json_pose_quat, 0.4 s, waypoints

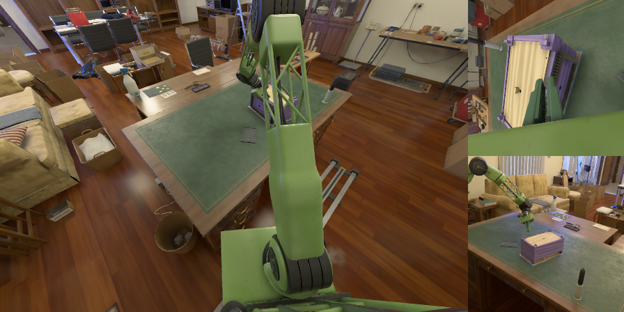R 948 -127 186, 4 -68 -73, -73 48 -49, 6. Base. Head -5 50. Camera 16 188 737, 64 -6 -77, -9 -100 0
{"arm": {"position": [0.948, -0.127, 0.186], "rotation": [0.129, 0.375, -0.850, 0.345], "gripper": 0.006}, "base": [0.000, 0.000, 0.000], "head": [-0.088, 0.874]}

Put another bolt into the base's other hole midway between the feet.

{"arm": {"position": [0.989, -0.166, 0.202], "rotation": [0.072, 0.173, -0.946, 0.266], "gripper": 0.000}}
